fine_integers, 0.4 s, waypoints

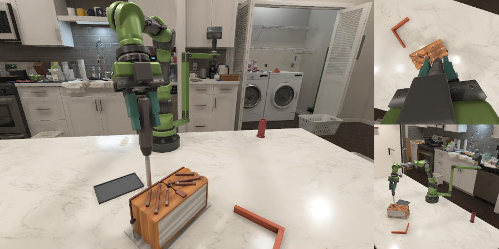R 339 -369 294, 32 -11 -94, -32 -95 1, 33. Camera 634 -599 417, -59 74 -33, 78 62 0
33862,-36859,29419,29987,-4871,5166,3301

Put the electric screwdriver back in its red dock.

43038,-24219,32369,30998,1143,5426,2301
